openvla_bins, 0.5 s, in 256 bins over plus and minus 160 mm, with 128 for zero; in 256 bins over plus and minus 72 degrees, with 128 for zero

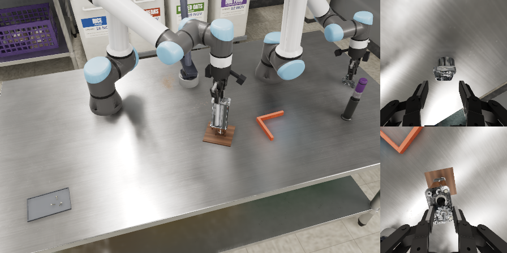R 112 -119 1264, 2 72 69, -44 63 -64, 33. L 789 -258 1595, 15 76 64, 56 -60 57, 54. Camera 1043, -1 -70 -72

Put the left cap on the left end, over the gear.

128 128 128 128 128 128 99 133 148 145 128 129 129 159
